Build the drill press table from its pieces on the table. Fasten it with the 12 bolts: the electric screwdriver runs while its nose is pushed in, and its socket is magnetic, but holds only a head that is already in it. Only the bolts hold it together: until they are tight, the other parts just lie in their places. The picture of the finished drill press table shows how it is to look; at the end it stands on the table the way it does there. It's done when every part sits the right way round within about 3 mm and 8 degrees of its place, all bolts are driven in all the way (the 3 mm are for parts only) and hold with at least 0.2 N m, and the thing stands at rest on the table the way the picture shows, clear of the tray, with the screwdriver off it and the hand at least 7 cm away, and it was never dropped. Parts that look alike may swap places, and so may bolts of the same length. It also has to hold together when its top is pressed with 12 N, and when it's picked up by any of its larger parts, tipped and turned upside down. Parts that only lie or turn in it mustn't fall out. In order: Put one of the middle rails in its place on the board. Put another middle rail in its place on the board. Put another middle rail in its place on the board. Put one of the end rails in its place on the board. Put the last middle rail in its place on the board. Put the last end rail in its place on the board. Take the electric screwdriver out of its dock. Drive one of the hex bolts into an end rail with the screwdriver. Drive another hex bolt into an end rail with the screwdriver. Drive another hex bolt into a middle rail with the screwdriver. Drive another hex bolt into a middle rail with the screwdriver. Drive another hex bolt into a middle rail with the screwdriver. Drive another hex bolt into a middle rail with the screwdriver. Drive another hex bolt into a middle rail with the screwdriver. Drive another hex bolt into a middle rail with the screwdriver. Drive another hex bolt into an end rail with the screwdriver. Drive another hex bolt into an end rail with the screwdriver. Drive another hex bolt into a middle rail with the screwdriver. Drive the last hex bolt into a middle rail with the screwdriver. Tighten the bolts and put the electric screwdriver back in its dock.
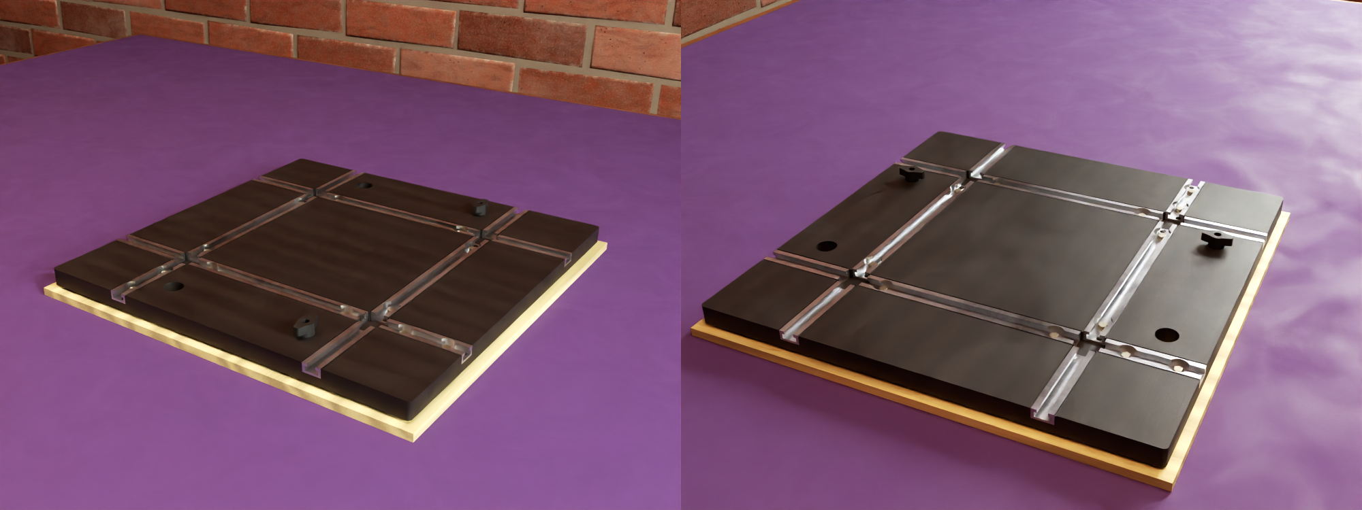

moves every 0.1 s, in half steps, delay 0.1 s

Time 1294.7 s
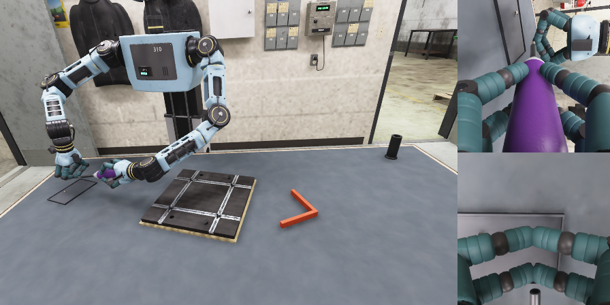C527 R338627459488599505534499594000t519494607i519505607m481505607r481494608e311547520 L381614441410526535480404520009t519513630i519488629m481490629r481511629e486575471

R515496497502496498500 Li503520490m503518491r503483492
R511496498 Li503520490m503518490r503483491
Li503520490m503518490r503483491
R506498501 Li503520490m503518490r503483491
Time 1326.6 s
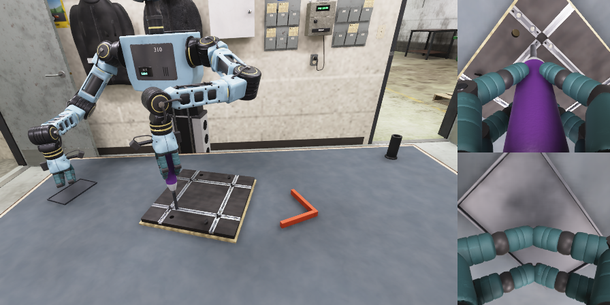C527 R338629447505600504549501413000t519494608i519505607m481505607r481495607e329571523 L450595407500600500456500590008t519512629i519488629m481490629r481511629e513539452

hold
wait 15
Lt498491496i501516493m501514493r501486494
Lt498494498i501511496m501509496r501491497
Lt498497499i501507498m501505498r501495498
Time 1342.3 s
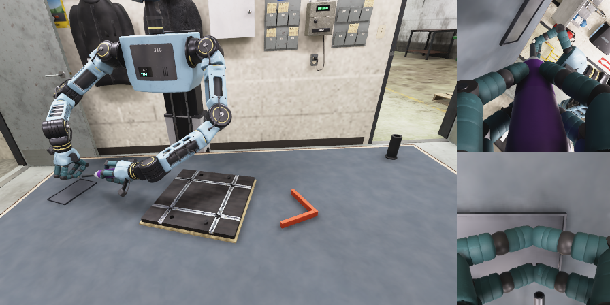C527 R337628459495600501536500593000t519494608i519505607m481505607r481495607e315559529 L382614442410525535460421453008t519512629i519488629m481490629r481511629e487575470

Li502518491m502518491r502483492
Li502518491m502518491r502483492
Li502519491m502518491r502483492
Li502519491m502518491r502483492
Li502519491m502518491r502483492
Li502518491m502518491r502483492
Li502518491m502518491r502483492
Li502519491m502518491r502483492
Li502519491m502518491r502483492
Li502518491m502518491r502483492
Li502518491m502518491r502483492
Li502518491m502518491r502483492
Li502519491m502518491r502483492
Li502519491m502518491r502483492
Li502518491m502518491r502483492
Li502518491m502518491r502483492
Li502518491m502518491r502483492
Li502519491m502518490r502483492
Li502519491m502518490r502483492
Li502518491m502518491r502483492
Li502518491m502518491r503483492
Li502518491m502518491r503483492
Li502518491m502518490r503483492
Li502518491m502518490r503483492
Lt498489496i503518491m502518490r503483492
Li503518491m502518491r503483492
Li503518491m502518491r503483492
Li503518490m502518490r503483491
Li503518491m502518490r503483492
Li503518491m502518490r503483492
Li503518491m502518490r503483491
Li503518491m503518490r503483491
Lt498489495i503518491m503518490r503483491
Li503518491m503518490r503483492
Li503518491m503518490r503483492
Li503518491m503518490r503483491
Li503518491m503518490r503483491
Li503518491m503518490r503483491
Li503518491m503518490r503483491
Li503518491m503518490r503483492
Li503518491m503518490r503483492
Li503518491m503518490r503483491
Li503518491m503518490r503483491
Li503518491m503518490r503483491
Li503518491m503518490r503483491
Li503518491m503518490r503483491
Li503518491m503518490r503483491
Li503518491m503518490r503483491
Li503518491m503518490r503483491
Li503518491m503518490r503483491
Li503518491m503518490r503483491
R505498503 Li503518491m503518490r503483491
R510496502 Li503518491m503518490r503483491
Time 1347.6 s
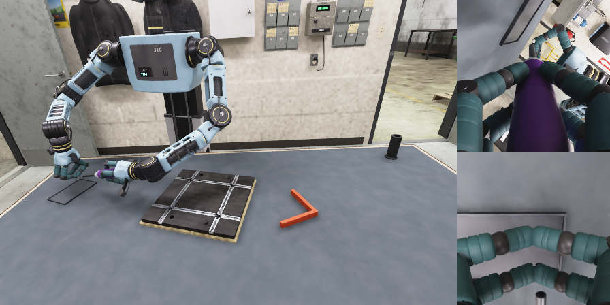C527 R337628459495600501536500593000t519494608i519505607m481505607r481495607e315559529 L382614442410525535460421453008t519512630i519488629m481490629r481511629e487575470

R514496503 Li503518491m503518490r503483491
R516494501 Li503518491m503518490r503483491
R516494503 Li503518491m503518490r503483492
R516494503 Li503518491m503518490r503483492
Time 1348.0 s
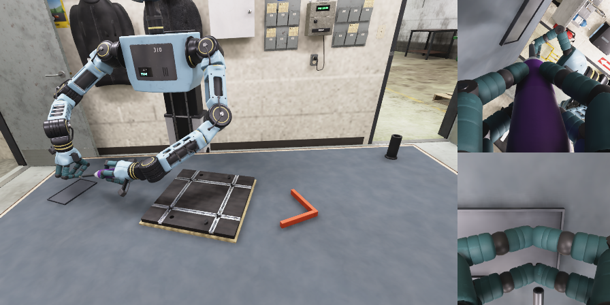C527 R339627459495600501536501593000t519494608i519505607m481505607r481495607e315559528 L382614442410525535460421453008t519512630i519488629m481490629r481511629e487575470

R514496503 Li503518491m503518490r503483491
R512498501 Li503518491m503518490r503483491
R510498500 Li503518491m503518490r503483491
R506496499 Li503518491m503518490r503483491
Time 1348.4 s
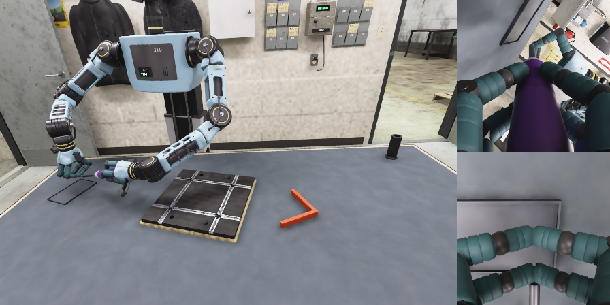C527 R341627459495600501536501593000t519494608i519505607m481505607r481495607e315559528 L382614442410525535460421453008t519512630i519488629m481490629r481511629e487575470

R506496499 Li503518491m503518490r503483491
Li503518491m503518490r503483491
R506498501 Li503518491m503518490r503483491
Li503518491m503518490r503483492
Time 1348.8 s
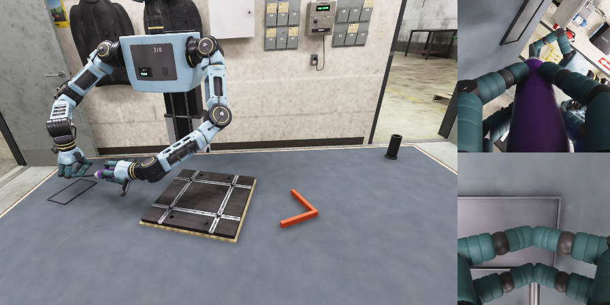C527 R342627459495600502536500593000t519494608i519505607m481505607r481495607e316559527 L382614442410525535460421453008t519512630i519488629m481490629r481511629e487575470

R504498501 Li503518492m503518491r503483492
Li503518492m503518491r503483492
Li503518491m503518490r503483491
R502498500 L502496500i503518491m503518490r503483491
Li503518491m503518491r503483492
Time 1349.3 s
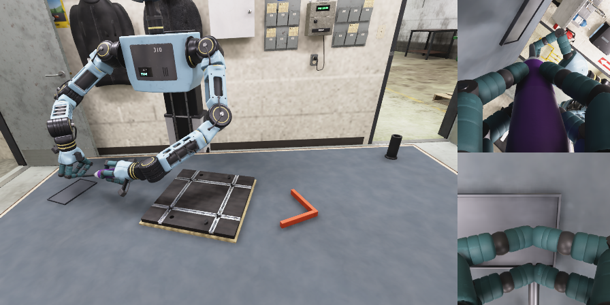C527 R342627459495600502536500593000t519494608i519505607m481505607r481495607e316560527 L382614442410525535460421453008t519512630i519488629m481490629r481511629e487575470

Li503518491m503518490r503483492
Li503518491m503518490r503483492
Li503518491m503518490r503483491
Li503518491m503518490r503483491
Li503518491m503518491r503483492
Li503518491m503518491r503483492
Li503518491m503518491r503483492
Li503518491m503518490r503483491
Li503518491m503518490r503483491
Li503518491m503518490r503483492
Li503518491m503518490r503483492
Li503518491m503518491r503483492
Li503518491m503518491r503483492
Li503518491m503518490r503483491
Li503518491m503518490r503483491
Li503518491m503518490r503483491
Li503518491m503518490r503483492
Li503518491m503518490r503483492
Li503518491m503518491r503483492
Li503518491m503518491r503483492
Li503518491m503518491r503483492
Li503518491m503518490r503483491
Li503518491m503518490r503483491
Li503518491m503518490r503483492
Rt500505497i500492495m500492495r500508495 Li503518491m503518490r503483492
R504498501t500504497i500494496m500494496r500506496 Li503518491m503518491r503483492
Rt500503498i500495497m500495497r500505497 Li503518491m503518491r503483492
Rt500503498i500496497m500496497r500504497 Li503518491m503518490r503483491
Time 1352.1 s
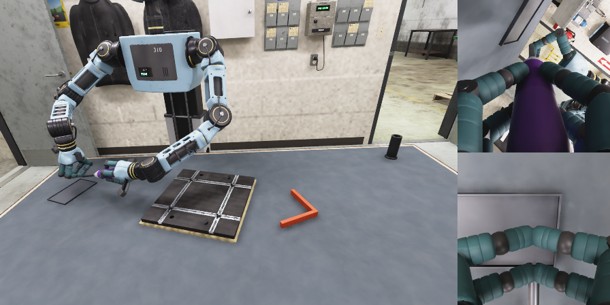C527 R342627459495600502536500593000t519494608i519505608m481505608r481495608e316560527 L382614441410525535460421453008t519512630i519488629m481490629r481511629e487575470

Rt500503499i500496498m500496498r500503498 Li503518491m503518490r503483491
R499500504m500497498 Li503518491m503518490r503483491
R495500505t500503498i500497498 Li503518491m503518491r503483492
R492502507t500503498m500497498 Li503518491m503518491r503483492
R491502506m500497499 Li503518491m503518490r503483492
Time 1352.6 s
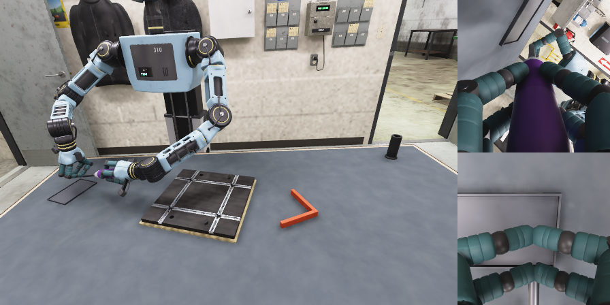C527 R342627459495600501536500593000t519494609i519506608m481505608r481495608e316560527 L382614441410525535460421453008t519512630i519488629m481490629r481511629e487575470

R489504506m500498499r500502499 Li503518491m503518490r503483492
R487504505 Li503518491m503518490r503483491
R485504505 Li503518491m503518490r503483491
R485504503 Li503518491m503518491r503483492
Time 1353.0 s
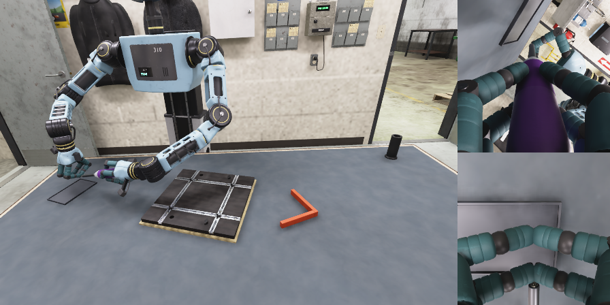C527 R340627460495600501536500593000t519494609i519506608m481505608r481495608e315559528 L382614441410525535460421453008t519512630i519488629m481490629r481511629e487575470

R489504504 Li503518491m503518491r503483492
R493504503 Li503518492m503518491r503483492
R497502504 Li503518491m503518490r503483491
Li503518491m503518490r503483492
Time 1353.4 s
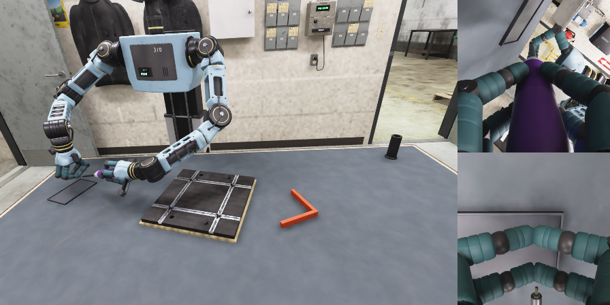C527 R338628460495600501536500593000t519494609i519506608m481505608r481495608e315559529 L382614441410525535460421453008t519512630i519488629m481490629r481511629e487575470

Li503518491m503518490r503483492
Li503518491m503518491r503483492
Li503518491m503518491r503483492
Rt500502499 Li503518491m503518491r503483492
Li503518491m503518490r503483491
Li503518491m503518490r503483491
Ri500496498 Li503518491m503518490r503483491
Li503518491m503518490r503483492
Li503518491m503518490r503483492
Li503518491m503518491r503483492
Rt500503498 Li503518491m503518491r503483492
Li503518491m503518490r503483491
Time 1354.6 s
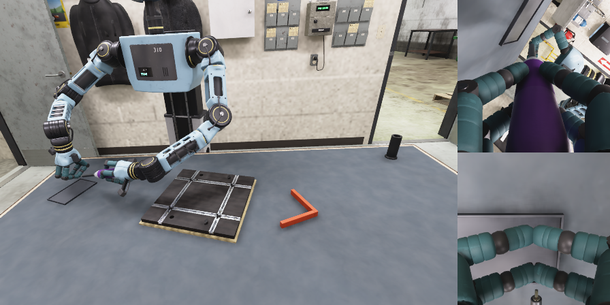C527 R338629460495600501536500593000t519494609i519506609m481505608r481495608e315559529 L382614441410525535460421453008t519512630i519488629m481490629r481511629e487575470

Li503518491m503518490r503483491
Li503518491m503518490r503483491
Li503518491m503518490r503483492
Li503518491m503518490r503483492
Li503518492m503518491r503483492
Li503518492m503518491r503483492
Li503518491m503518491r503483492
Li503518491m503518491r503483492
Li503518491m503518490r503483492
Li503518491m503518490r503483492
Li503518491m503518490r503483492
Li503518491m503518491r503483492
Li503518491m503518491r503483492
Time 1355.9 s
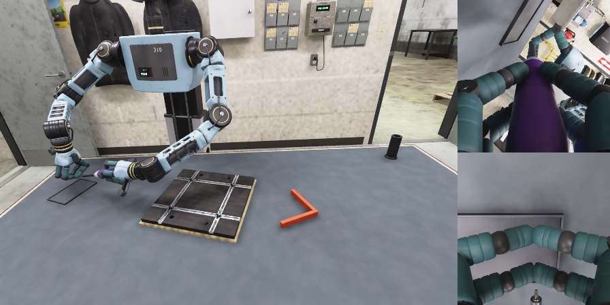C527 R338629460495600501536500593000t519494609i519506609m481505608r481495608e315559529 L382614441410525535460421453008t519512630i519488629m481490629r481511629e487575470

Li503518491m503518491r503483492
Li503518491m503518490r503483492
Li503518491m503518490r503483492
Li503518491m503518490r503483492
Li503518491m503518491r503483492
Li503518491m503518491r503483492
Li503518491m503518491r503483492
Li503518491m503518490r503483492
Li503518491m503518490r503483492
Li503518491m503518490r503483492
R500496502t500502498i500497498 L506496501498500500500i503518491m503518491r503483492e503492495
R496490501t500500499i500500499m500501500r500499500 L515490497495500497500i503518491m503518491r503483492
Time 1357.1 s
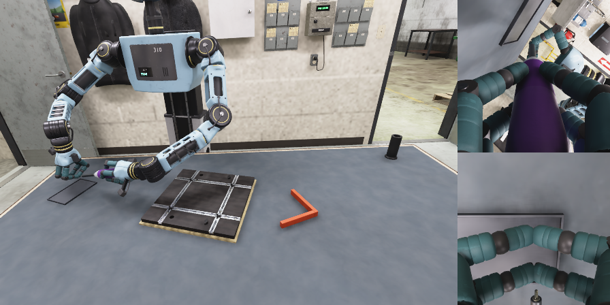C527 R338629460495600501536500593000t519494609i519506609m481505608r481495608e315559529 L382614441410525535460421453008t519512630i519488629m481490629r481511629e487575470

R487480501500500498500t500497500i500503500m500504501r500495501 L528482492491502494500i503518491m503518491r503483492
R477470503498500498500t500495500i500505500m500506501r500494501 L546472483486504491500i503518491m503518490r503483492
R464458505 L565460475478506487500i503518491m503518490r503483492
R452448506498500498500 L583448464471508484500i503518491m503518490r503483492
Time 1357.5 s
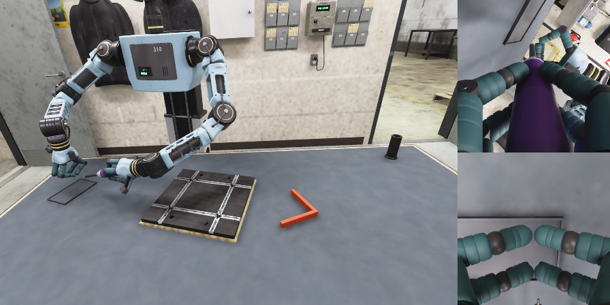C527 R335625460496600501536500593003t519490609i519509609m481509609r481491609e313557530 L387612439411530535456420459008t519512630i519488629m481490629r481511629e491573469

R443442507498500498500 L596440461465510480500i503518491m503518491r503483492
R438440505499500496500 L605438459464512478500i503518491m503518491r503483492
R437442507 L609438457462516476500i503518491m503518491r503483492
R441450508498500498500 L611438456463518474500i503518491m503518491r503483492
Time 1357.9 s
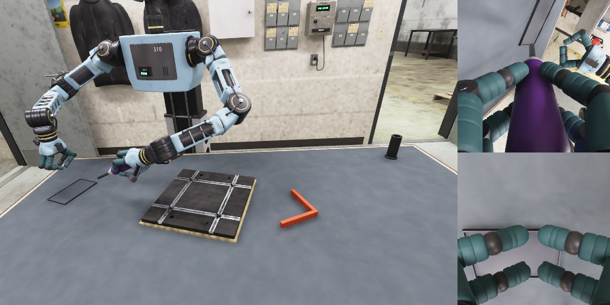C527 R325616461498600500536501593006t519489609i519511609m481511609r481489609e309551533 L402603433418547532445420477008t519512630i519488629m481490629r481511629e505565465

R451460508498500498500 L614438452461520473500i503518491m503518490r503483492
R464472507498500498500 L613440450461522471500i503518491m503518490r503483492e553430480
R474480505 L613442448461524471500i503518491m503518490r503483491
L613446448461526469500i503518491m503518490r503483491
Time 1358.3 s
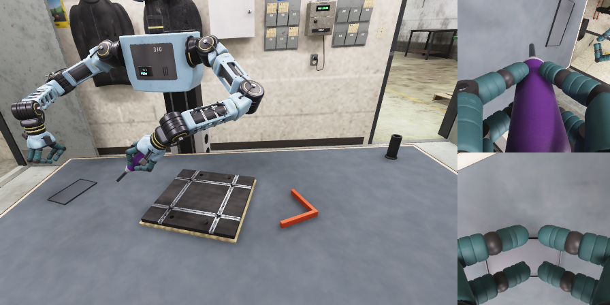C527 R317610462499600499536501593006t519489609i519511609m481511609r481489609e306546536 L421594424430566527432427501008t519512630i519488629m481490629r481511629e516554462

L615448449462530467500i503518491m503518491r503483492
L617450449462532466500i503518491m503518491r503483492
L617456447463534464500i503518491m503518491r503483492
L617462449465536462500i503518491m503518490r503483491
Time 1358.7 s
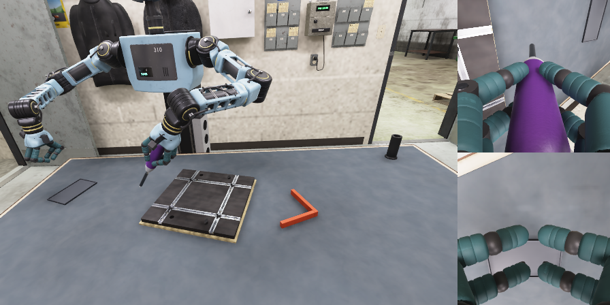C527 R316609462499600499536501593006t519489609i519511609m481511609r481489609e306546537 L440586416447582521423443528008t519512630i519488629m481490629r481511629e522544460

L617470449466538458500i503518491m503518490r503483491
L617476447468540457500i503518491m503518490r503483491
L615484449471540455500i503518491m503518491r503483492
L610494452474540458500i503518491m503518491r503483492e502472492
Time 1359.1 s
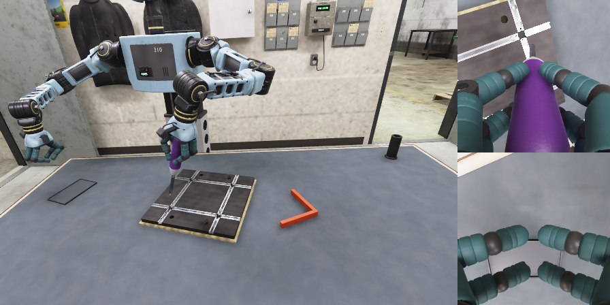C527 R316609462499600499536501593006t519489609i519511609m481511609r481489609e306546537 L460582406472595512422470554008t519512630i519488629m481490629r481511629e525538459

L598504459480536461500i503518491m503518491r503483492
L581514466485530466500i503518491m503518490r503483491
L558522475489522475500i503518491m503518490r503483491
L536526485493514484500i503518491m503518490r503483491
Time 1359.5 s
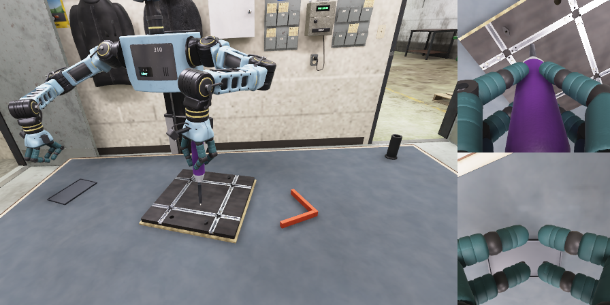C527 R316609462499600499536501593006t519489609i519511609m481511609r481489609e306546537 L476584399494600505430492571008t519512630i519488629m481490629r481511629e526534459

L520526494496508491500i503518491m503518491r503483492
L510522500i503518491m503518491r503483492
L506514501498502498500i503518491m503518491r503483492
Li503518491m503518490r503483491
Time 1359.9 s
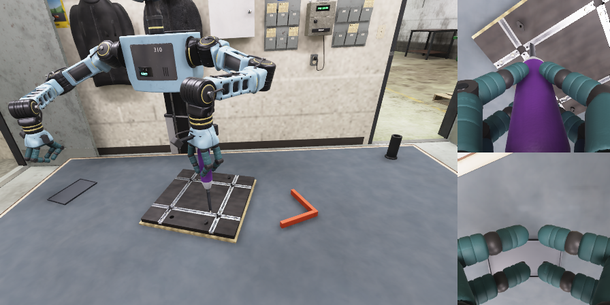C527 R316609462499600499536501593006t519489609i519511609m481511609r481489609e306546537 L480589398499600503433498574008t519512630i519488629m481490629r481511629e525535459

L502500502i503518491m503518490r503483491
Li503518491m503518490r503483491
Li503518491m503518491r503483492
Li503518491m503517491r503483492
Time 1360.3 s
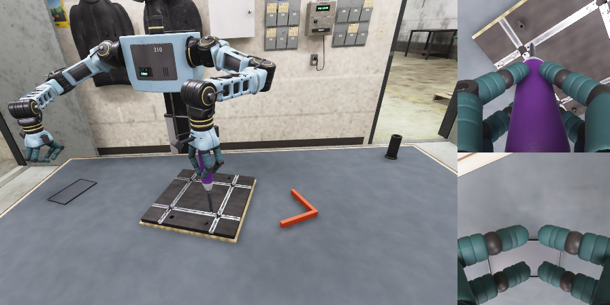C527 R316609462499600500536501593006t519489609i519511609m481511609r481489609e306546537 L480589397499600502433498575008t519512630i519488629m481490629r481511629e526535459

Li503518491m503517490r503483491
Li503518491m503518490r503483491
Li503518491m503517490r503483491
Li503518491m503517490r503483491
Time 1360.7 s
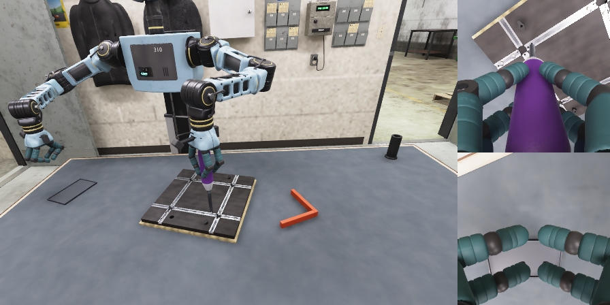C527 R316609462499600499536501593006t519489609i519511609m481511609r481489609e306546537 L480589397499600502433498575008t519512630i519488629m481490629r481511629e526535459

Li503518491m503517491r503483492
Li503518491m503517491r503483492
Li503518491m503517491r503483492
Li503518491m503517491r503483492
Li503518491m503517491r503483491
Li503518491m503517491r503483491
Li503518491m503517491r503483491
Li503518491m503517491r503483492
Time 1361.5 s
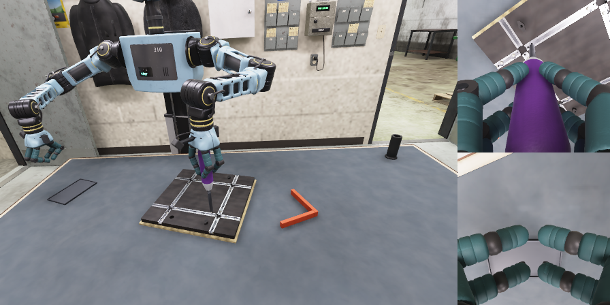C527 R316609462499600499536501593006t519489609i519511609m481511609r481489609e306546537 L480589397499600502433498575008t519512630i519488629m481490629r481511629e526535459

Li503518491m503517491r503483492
Li503518491m503517491r503483492
Li503518491m503517491r503483491
Li503518491m503517491r503483491
Li503518491m503517491r503483491
Li503518491m503517491r503483492
Li503518491m503517491r503483492
Li503518491m503517491r503483491
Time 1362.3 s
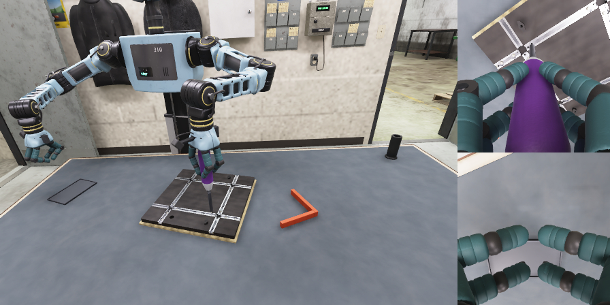C527 R316609462499600499536501593006t519489609i519511609m481511609r481489609e306546537 L480589397499600502433498575008t519512630i519488629m481490629r481511629e526535459

Li503518491m503517491r503483491
Li503518491m503517491r503483491
Li503518491m503517491r503483491
Li503518491m503517491r503483491
Li503518491m503517491r503483491
Li503518491m503517491r503483491
Li503518491m503517491r503483491
Li503518491m503517491r503483491
Li503518491m503517491r503483491
Li503518491m503517491r503483491
Li503518491m503517491r503483491
Li503518491m503517491r503483491
Li503518491m503517491r503483491
Lt498488495i503518491m503517492r503483492
Li503518491m503517492r503483492
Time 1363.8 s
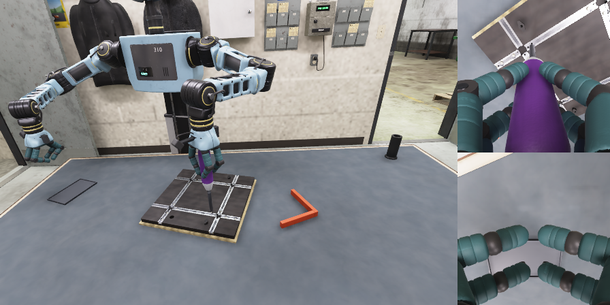C527 R316609462499600500536501593006t519489609i519511609m481511609r481489609e306546537 L480589397499600502433498575008t519512630i519488629m481490629r481511629e526535459

Li503518491m503517491r503483491
Li503518491m503517491r503483492
Li503518491m503517491r503483492
Li503518491m503517491r503483492
Li503518491m503517491r503483491
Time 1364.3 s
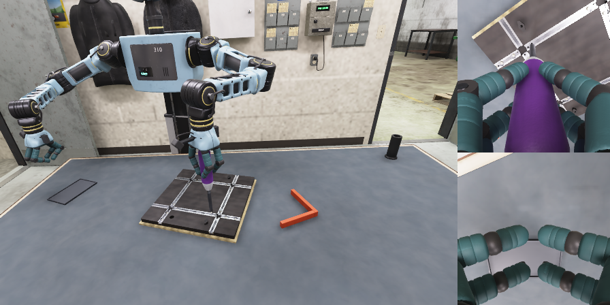C527 R316609462499600499536501593006t519489609i519511609m481511609r481489609e306546537 L480589397499600502433498575008t519512630i519488629m481490629r481511629e526535459

Li503518491m503517491r503483491
Li503518491m503517491r503483491
L500500502i503518491m503517491r503483492
L500506502i503518491m503517491r503483492
L500508502i503518491m503517491r503483492
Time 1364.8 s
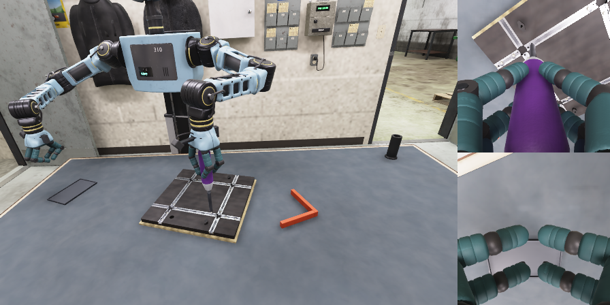C527 R316609462499600499536501593006t519489609i519511609m481511609r481489609e306546537 L480590397499600502433498575008t519512630i519488629m481490629r481511629e526535459

L499508504i503518491m503517491r503483492
L499504504i503518491m503517491r503483491
L499502504i503518491m503517491r503483491
L500500502i503518491m503517491r503483491
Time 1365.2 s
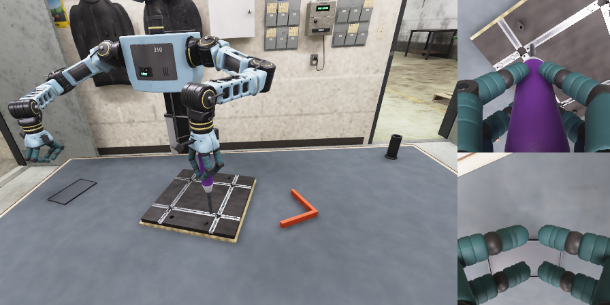C527 R316609462499600500536501593006t519489609i519511609m481511609r481489609e306546537 L480591398499600502433498575008t519512630i519488629m481490629r481511629e525536459

L500500502i503518491m503517491r503483492
L500500502i503518491m503517491r503483492
L500502502i503518491m503517491r503483492
Li503518491m503517491r503483491
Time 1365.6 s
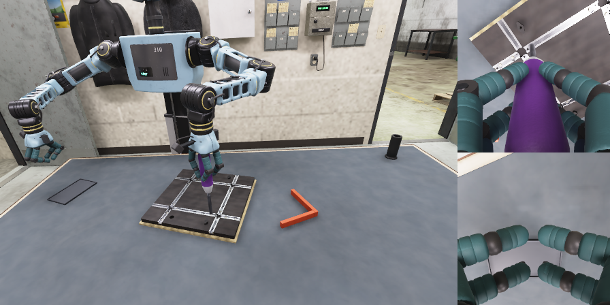C527 R316609462499600500536501593006t519489609i519511609m481511609r481489609e306546537 L479592397499600502433498575008t519512630i519488629m481490629r481511629e525536459

L502502502i503518491m503517491r503483491
L502504500i503518491m503517491r503483491
L502506500i503518491m503517491r503483492
L502506502i503518491m503517491r503483492
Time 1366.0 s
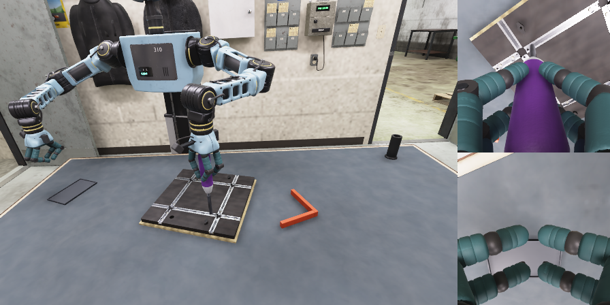C527 R316609462499600499536501593006t519489609i519511609m481511609r481489609e306546537 L479592397499600502433498575008t519512630i519488629m481490629r481511629e525536459

Li503518491m503517491r503483492
Li503518491m503517491r503483492
L502506502i503518491m503517491r503483491
Li503518491m503517491r503483491
Li503518491m503517491r503483491
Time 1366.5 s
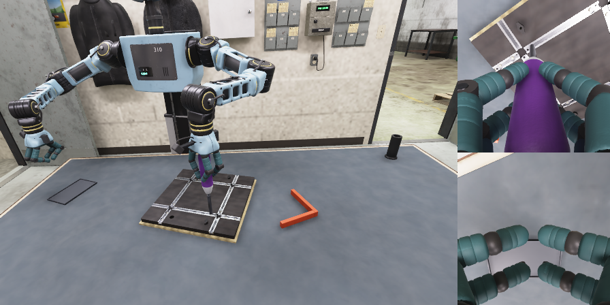C527 R316609462499600499536501593006t519489609i519511609m481511609r481489609e306546537 L479592397499600502433498575008t519512630i519488629m481490629r481511629e525536459

Li503518491m503517491r503483491
Li503518491m503517491r503483491
Li503518491m503517491r503483491
Li503518491m503517491r503483491
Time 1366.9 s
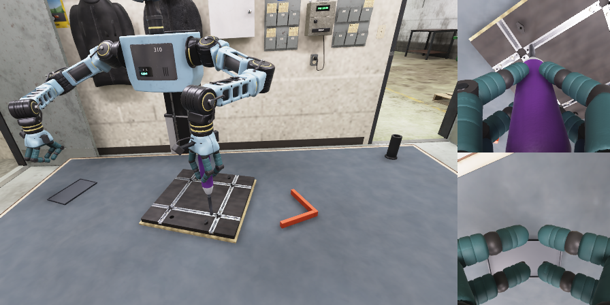C527 R316609462499600499536501593006t519489609i519511609m481511609r481489609e306546537 L479593397499600502433498575008t519512630i519488629m481490629r481511629e525536459

Li503518491m503517491r503483491
Li503518491m503517491r503483491
Li503518491m503517491r503483491
Li503518491m503517491r504483491
